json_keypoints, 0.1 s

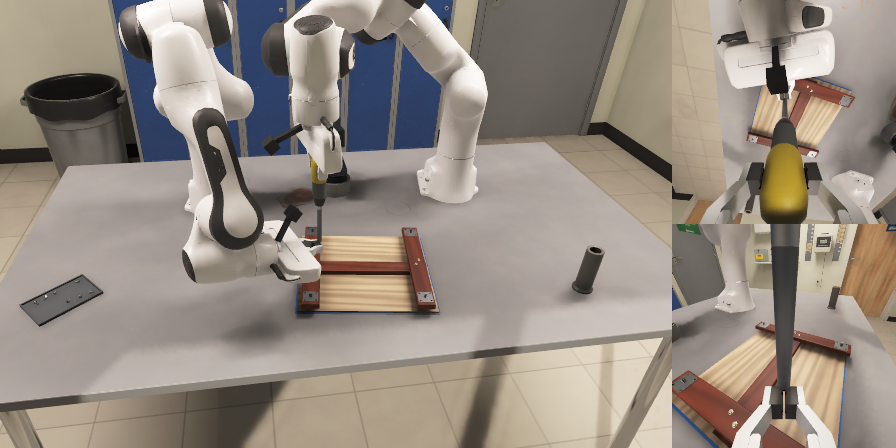R 482 -122 896, -32 93 -15, 94 33 0, 2. L 480 -116 1089, 0 3 -100, -98 -18 -1, 34. Camera 1417 -241 1576, -82 14 -55, 16 99 2
{"right": {"points": [521.0, -233.7, 913.8, 471.9, -125.1, 896.0, 492.5, -118.0, 896.1]}, "left": {"points": [479.9, -120.0, 1209.3, 453.5, -120.8, 1089.2, 506.9, -111.2, 1089.6]}}

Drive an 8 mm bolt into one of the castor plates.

{"right": {"points": [521.1, -233.4, 915.7, 472.7, -124.5, 898.3, 491.6, -117.9, 898.4]}, "left": {"points": [479.1, -119.5, 1206.1, 470.1, -117.6, 1086.1, 490.1, -114.0, 1086.3]}}
